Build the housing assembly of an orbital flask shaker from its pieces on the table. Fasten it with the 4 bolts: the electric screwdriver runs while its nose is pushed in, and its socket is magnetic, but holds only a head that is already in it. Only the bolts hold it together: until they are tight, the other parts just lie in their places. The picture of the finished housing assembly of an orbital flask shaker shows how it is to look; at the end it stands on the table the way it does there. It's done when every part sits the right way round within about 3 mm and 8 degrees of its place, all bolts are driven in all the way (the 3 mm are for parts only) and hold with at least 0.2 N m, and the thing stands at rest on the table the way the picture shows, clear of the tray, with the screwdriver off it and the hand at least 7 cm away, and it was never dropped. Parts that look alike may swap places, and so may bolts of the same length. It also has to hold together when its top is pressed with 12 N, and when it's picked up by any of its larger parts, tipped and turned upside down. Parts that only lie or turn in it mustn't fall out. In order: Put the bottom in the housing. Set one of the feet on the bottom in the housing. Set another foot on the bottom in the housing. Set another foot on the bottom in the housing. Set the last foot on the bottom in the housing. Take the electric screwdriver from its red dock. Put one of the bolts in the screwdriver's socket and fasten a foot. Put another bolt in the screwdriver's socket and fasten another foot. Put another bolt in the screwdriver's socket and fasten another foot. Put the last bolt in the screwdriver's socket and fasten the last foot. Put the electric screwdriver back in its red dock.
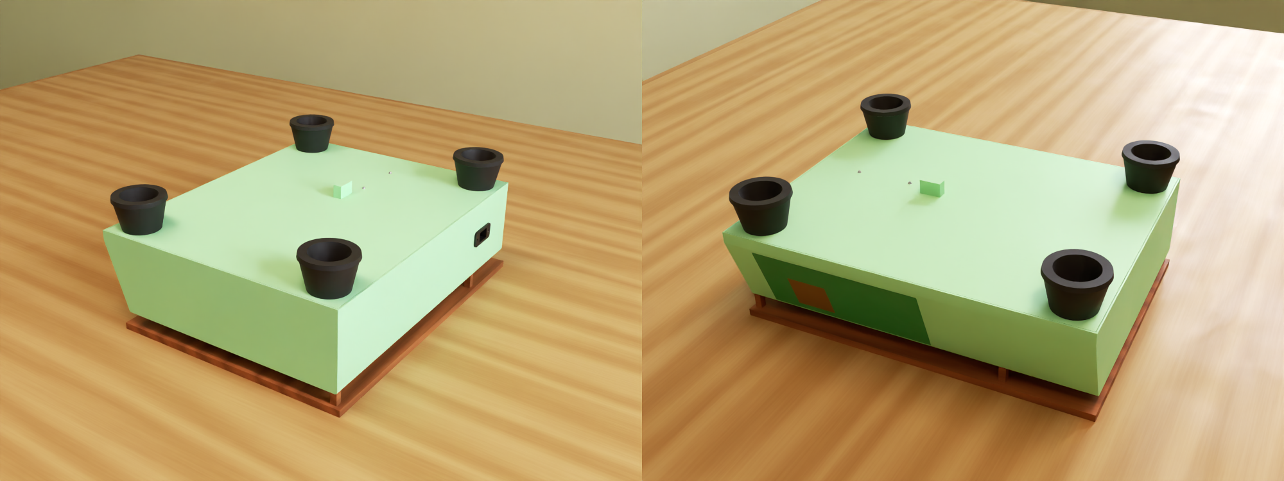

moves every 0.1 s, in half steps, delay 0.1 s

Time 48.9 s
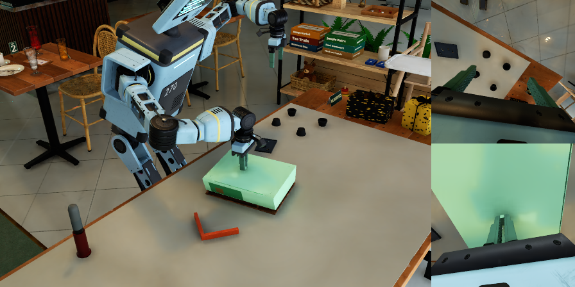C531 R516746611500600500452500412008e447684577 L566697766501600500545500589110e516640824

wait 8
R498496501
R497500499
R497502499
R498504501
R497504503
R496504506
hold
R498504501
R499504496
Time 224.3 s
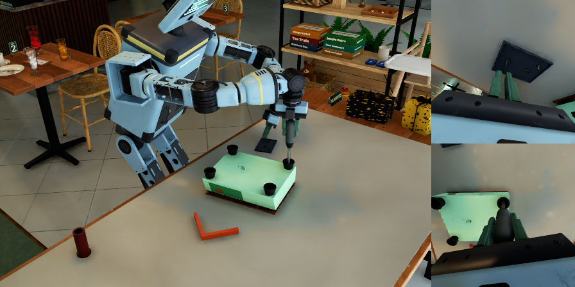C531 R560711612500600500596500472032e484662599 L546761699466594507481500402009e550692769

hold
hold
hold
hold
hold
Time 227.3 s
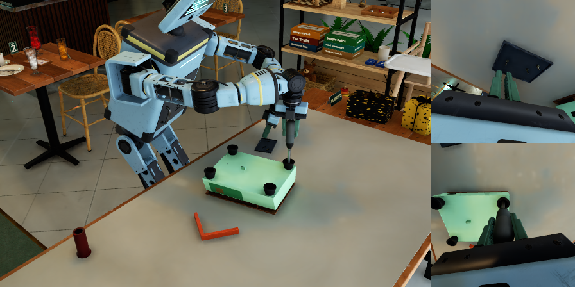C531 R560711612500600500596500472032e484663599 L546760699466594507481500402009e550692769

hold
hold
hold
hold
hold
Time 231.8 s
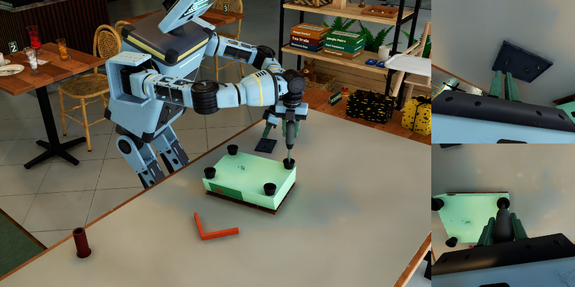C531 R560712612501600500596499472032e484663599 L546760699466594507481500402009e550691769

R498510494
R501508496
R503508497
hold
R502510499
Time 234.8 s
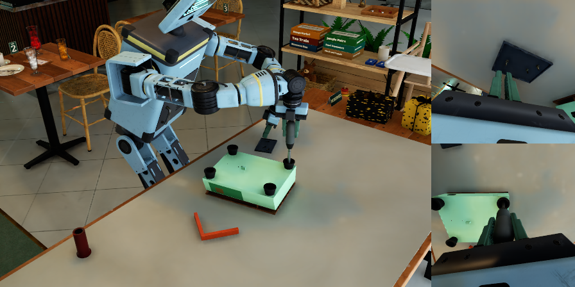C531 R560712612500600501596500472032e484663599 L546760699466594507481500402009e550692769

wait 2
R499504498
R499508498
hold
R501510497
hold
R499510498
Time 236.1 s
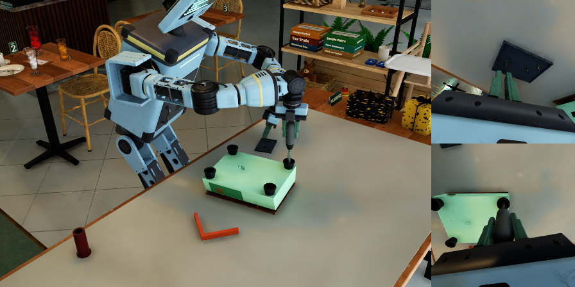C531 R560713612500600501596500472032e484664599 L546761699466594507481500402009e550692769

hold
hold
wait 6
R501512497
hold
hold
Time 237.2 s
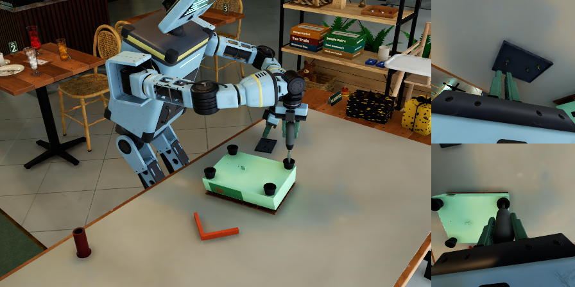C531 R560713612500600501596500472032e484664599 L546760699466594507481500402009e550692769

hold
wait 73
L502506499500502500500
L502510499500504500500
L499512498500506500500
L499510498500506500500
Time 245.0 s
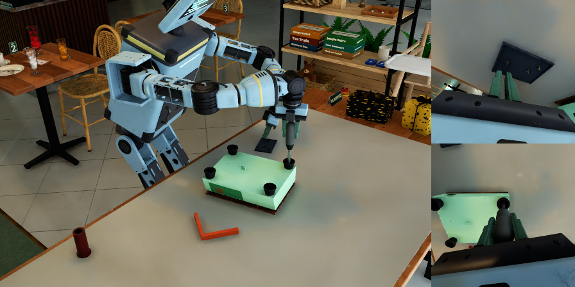C531 R560713612500600501596500472032e484664599 L546762699466594507479500402009e550692768

L501512497500506500500
L501512497
L499512498500502500500
L502512499
L502510499
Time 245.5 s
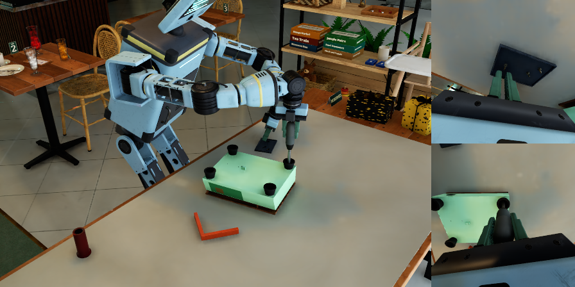C531 R560713612500600501596500472032e484664599 L545765698466594508476500403009e550693767

L502508499
L502506499
L502504499
L501504497
L499504498
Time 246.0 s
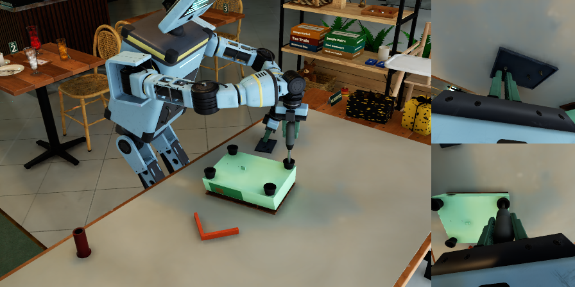C531 R560713612500600501596500472032e484664599 L546766698467594508476500403009e550694766

L500504500
L500504500
L499504498
L499506498
R502500499500500500500 L502500499
hold
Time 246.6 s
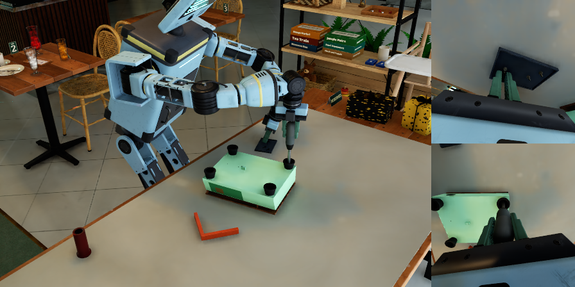C531 R560713612500600501596500472032e484664599 L546767698467594508476500403008e549694766

hold
hold
hold
hold
hold
L499502498500500500491
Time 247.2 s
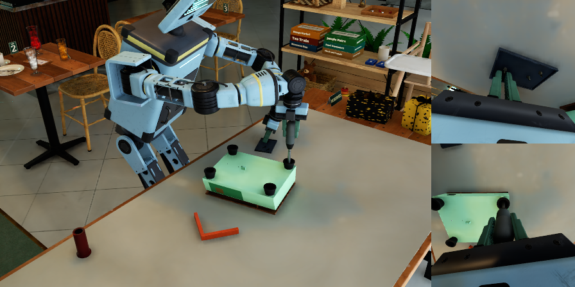C531 R560712612500600501596500472032e484663599 L546767698467594508476500403009e549694766

hold
hold
hold
hold
hold
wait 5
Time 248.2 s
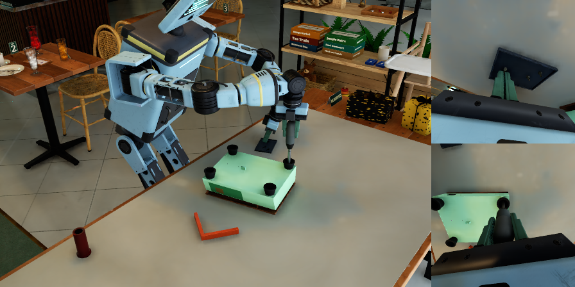C531 R560712612500600501596500472032e484663599 L546767698467594508476500403002e549694766

hold
R500500500 L500494500
R500482500 L498476501500502500500
R499458503500498500500 L499456498499506498500
R493428511501490496500 L499440498495522491500
R485426526503478491500 L501436497491536484500
R472454543506462485500 L503444495489546480500
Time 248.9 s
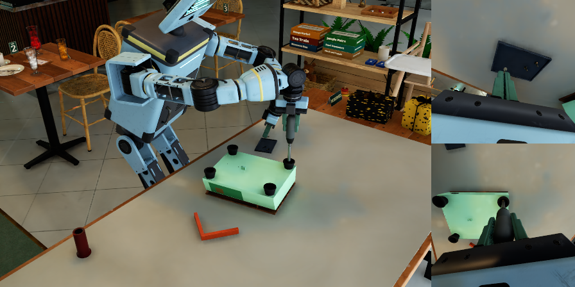C531 R560704612502600501597499475032e483659598 L546758698470595509468499405002e551690767

R464480558509448482500 L503452489489552478500
R462490563510442480500 L501458485484552478500
R461486566511442477500 L501462485482552478500
R457486567511442477500 L499464485481554481500
R457486562510442480500 L498466486478552484500
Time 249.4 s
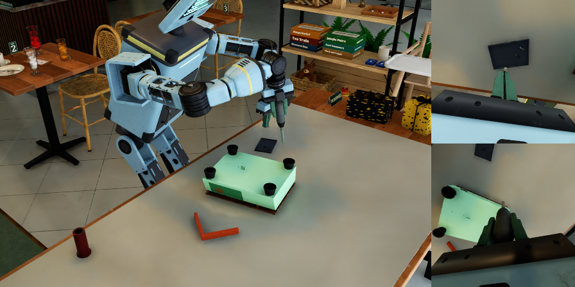C531 R551696628517598512596481520032e474660587 L546745695494600504428498431002e553682769

R459486562510442480500 L497468484477552487500
R461486561510442480500 L497472484475552489500e497482530
R458486564510442478500 L496474482474554492500
R459490566510444478500 L497476484473552494500
R462504563508448480500 L495480485474552498500
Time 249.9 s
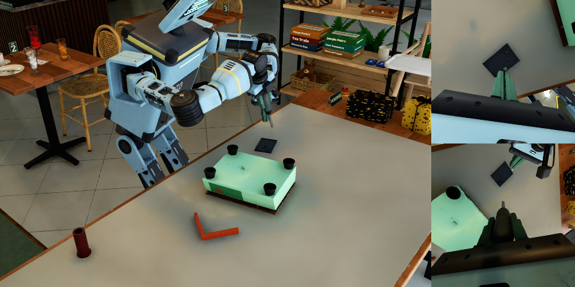C531 R539693645524591533566460564032e468666582 L545736690503598482403498475002e552678777

R473518557508458485500 L492482484473554501500
R488526542506476492500 L490484482472554503500
R498526526 L488488483474552504500
R502516512 L484496476474548504500
R501504502500500500500 L480506471478540505500
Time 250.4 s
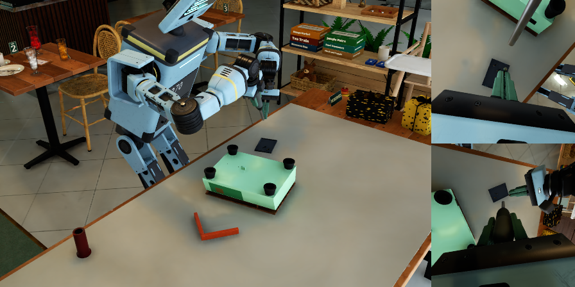C531 R534697658522587545538450578032e468673583 L543732686487591460403498526002e550680785

L481510468488524502500
L485512473
L491508486500502500500
L497504497
hold
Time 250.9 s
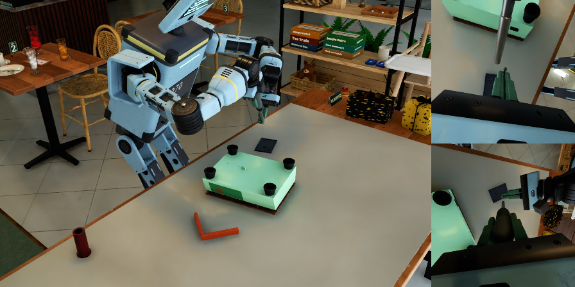C531 R534698659522587544538450578032e468673583 L539734679477586454411499545002e550684782

hold
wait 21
R495500504
R486502509
R480504511
R481502513
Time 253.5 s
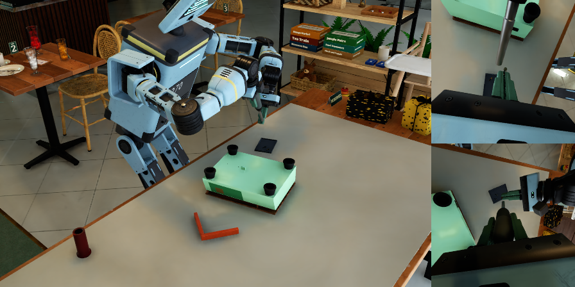C531 R532698660522587544538450578032e468673583 L539734679476586455411499545002e550684781

R487502511
R494504506 L500498500
R499506504
R501506504
R501504504
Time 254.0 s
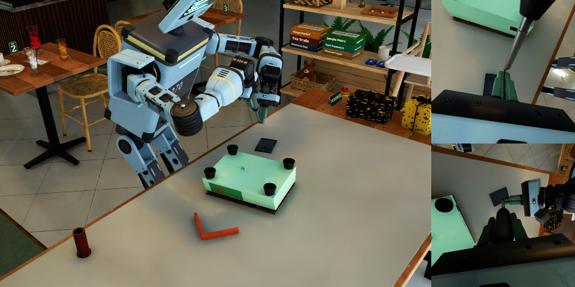C531 R530700662522587544538450578032e468674582 L539734679476586455411499545002e550684781

R501504502
R501504502
R501506502
hold
hold
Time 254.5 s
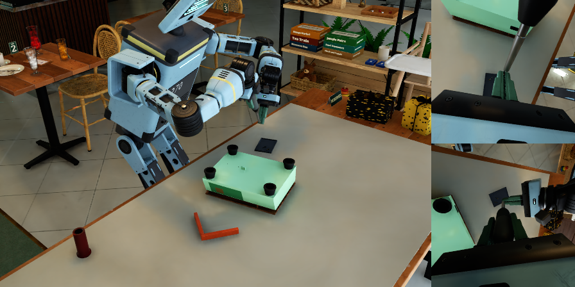C531 R530701663522587545538450578032e468675583 L539734679477586455410499545002e550684781

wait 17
R500500500
R499496496
R496494495
R497496499
R501500502
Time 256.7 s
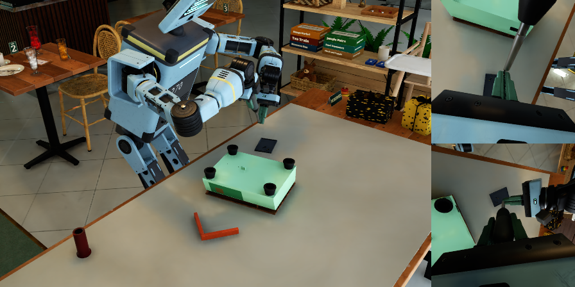C531 R529700662522587544538450578032e467674582 L539733679476586454411499545002e550684781

R503504501
R502504499
hold
hold
hold
L500498500
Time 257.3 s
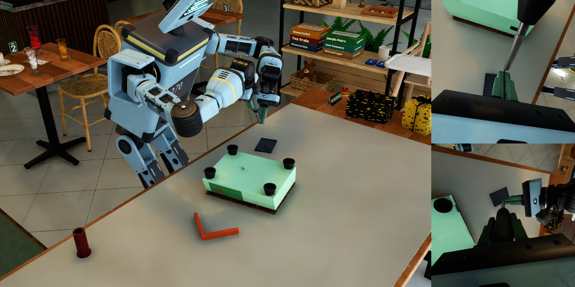C531 R530701662522587545538450578032e467675582 L539734679477586455411499545002e550684781

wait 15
R500496500
R499494498
hold
R500500500
R501502502
R501502504
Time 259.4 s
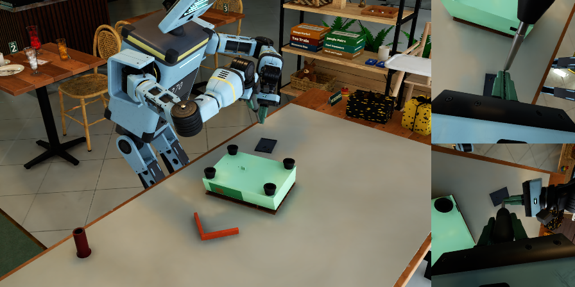C531 R530701662522587544538450578032e467675582 L539733679476586454411499545002e550684781

hold
hold
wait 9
R500502500502500499500
hold
hold
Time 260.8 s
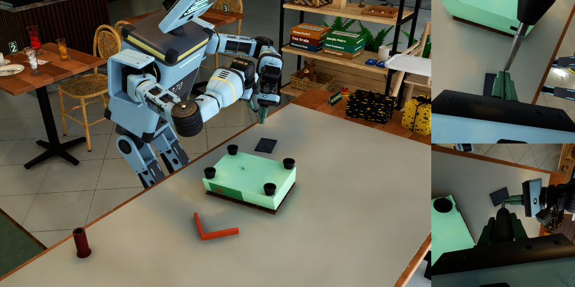C531 R530701662522587545538450578032e468675582 L539734679477586455410499545002e550684781

R501500502
hold
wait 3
R501500502503506503500
R501500502505518509500
R501498502507530515500e502492499
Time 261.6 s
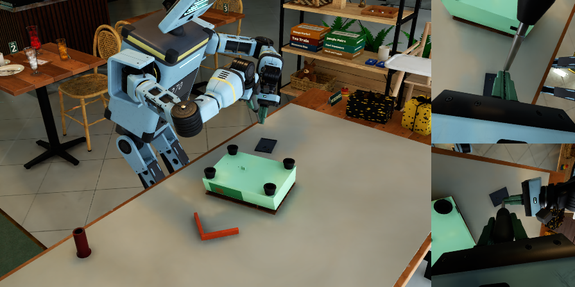C531 R530701662522587545542450576032e468675582 L539734679477586455411499545002e550684781

R501500502510534518500 Le503494501
R501500502510532518500
R502498499509532516500
R501500502508532516500
R501500502508532516500
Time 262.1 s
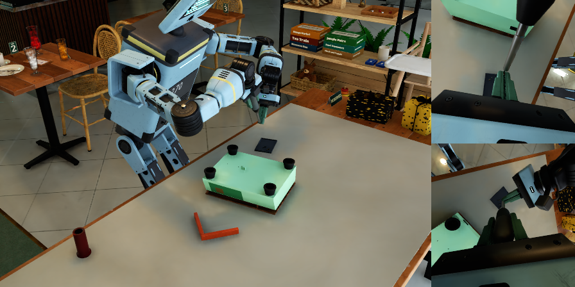C531 R530701662523586545570454554032e468674582 L539734679476586455411499545002e550683781

R501500502508532516500
R500500500508532516500
R500500500508532516500
R502500499509532516500
R503498501509532516500
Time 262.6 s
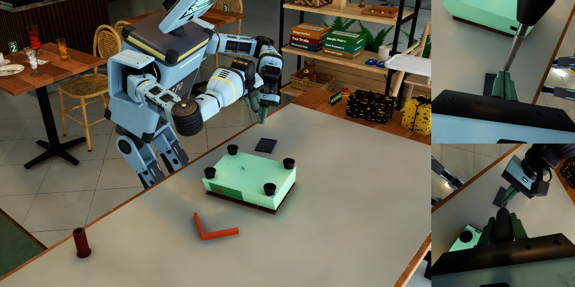C531 R530701662523587544589463526032e468674582 L539734679477586455411499545002e550683781

R503498501510534518500
R503498501508534516500
R501500502509532516500
R501500502509532516500e497494499
R501500502509532516500
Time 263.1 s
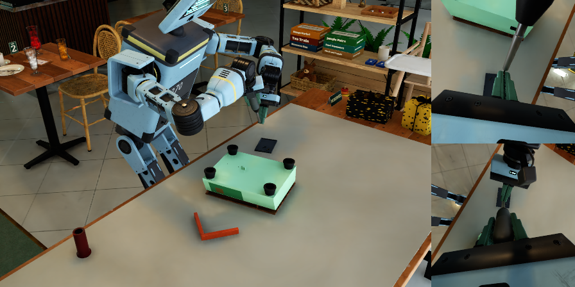C531 R531701662522587544597478493032e468674583 L539734679477586455411499545002e550683781

R500500500509532516500
R500502500509532516500
R500500500509534516500
R500498500509532516500
R500498500509532516500
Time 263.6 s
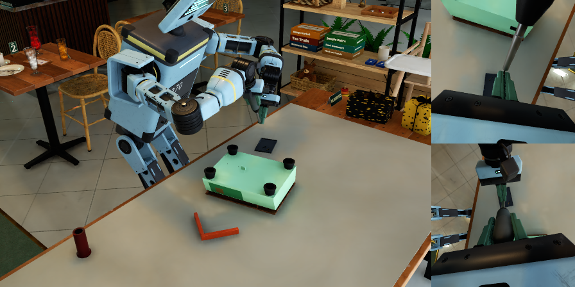C531 R531701662523587544592495462032e468673583 L539734679476586455411499545002e550683781

R501498502509532516500
R501498502509532516500
R500498500509532516500
R499498498506526513500
R499498498504512507500
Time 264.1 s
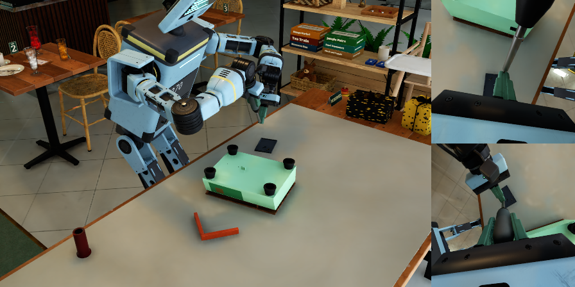C531 R531701662523587544576513436032e468673583 L539733679476586454411499545000e550683782

hold
hold
R500498500500500500500
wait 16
R498498501500498500500
R498498501496488495500
R498498501494476487500
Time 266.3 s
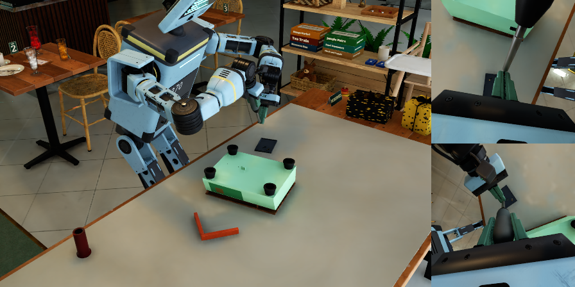C531 R531701662523587544575514435032e468673583 L539734679476586455411499545002e550683781

R500498500493470485500
R499498498493470485500
R500498500492470484500
R500498500492470484500
R500498500493470485500
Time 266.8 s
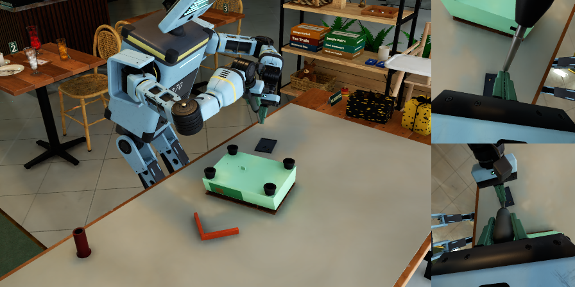C531 R531701662523587544591498458032e468673583 L539734679477586455410499545001e550683781

R500498500492470484500
R498496501492470484500
R498496501492470484500
R500500500492470484500e499494498
R500500500493468485500
